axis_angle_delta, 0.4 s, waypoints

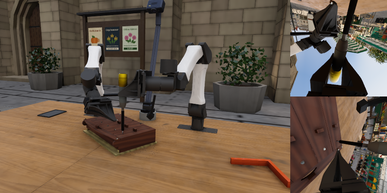R 408 10 115, 43 66 -61, 26 56 79, 2. L 427 57 225, 36 -93 2, 93 36 2, 29. Camera 1119 433 368, -91 -37 -19, -38 93 1

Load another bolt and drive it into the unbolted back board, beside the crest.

right gripper: 0.0
left position: 0.2 0.1 -0.4; rotation: 0.21 0.98 -0.04 0.5; gripper: 2.4
